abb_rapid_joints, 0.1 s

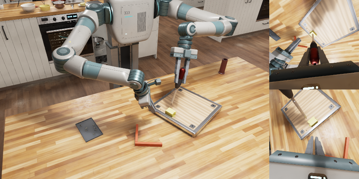R joints 77 40 -89 94 -80 65 -13, 612 -122 98, -9 44 -90, 87 -41 -28, 8. L joints 82 31 -80 118 -114 80 -105, 608 30 232, 36 -29 -89, 24 95 -21, 32. Torso joints 706. Camera 1320 -554 820, -74 34 -58, 42 91 0
T_ROB_R: MoveAbsJ [76.5,39.7,-89.2,93.9,-80.4,65.4,-12.9], vmax, fine, tool0;
T_ROB_R: g_MoveTo 8.4;
T_ROB_L: MoveAbsJ [82.1,31.1,-79.6,117.7,-114.0,80.1,-105.2], vmax, fine, tool0;
T_ROB_L: g_MoveTo 32.1;
Set_torso [706.1];

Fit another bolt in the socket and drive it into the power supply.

T_ROB_R: MoveAbsJ [77.2,45.5,-91.2,95.3,-79.5,66.3,10.1], vmax, fine, tool0;
T_ROB_R: g_MoveTo 9.2;
T_ROB_L: MoveAbsJ [86.4,14.9,-84.5,108.9,-113.5,96.7,-81.9], vmax, fine, tool0;
T_ROB_L: g_MoveTo 22.2;
